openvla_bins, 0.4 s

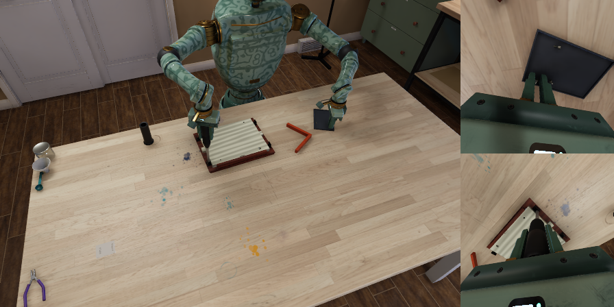R -95 -70 1215, 2 66 75, -98 -14 14, 33. L 485 -139 1478, 2 67 74, 6 -74 67, 11. Base. Camera 1030, -1 -67 -74

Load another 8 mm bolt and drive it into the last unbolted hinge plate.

128 129 129 128 128 128 0 128 129 129 128 128 128 0 128 128 128
